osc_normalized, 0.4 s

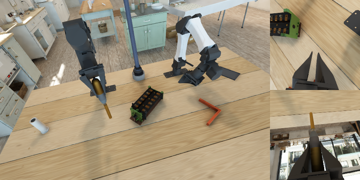R 443 -237 330, 70 12 -70, -18 98 -1, 29. L 253 224 95, -11 -48 -87, -53 77 -36, 16. Camera 820 -148 682, -70 9 -70, 23 97 -11

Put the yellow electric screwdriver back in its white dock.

[0.008, -0.580, 0.063, -0.003, -0.013, -0.372, 0.34, 0.001, 0.002, 0.000, 0.000, 0.000, 0.000, 0.56]
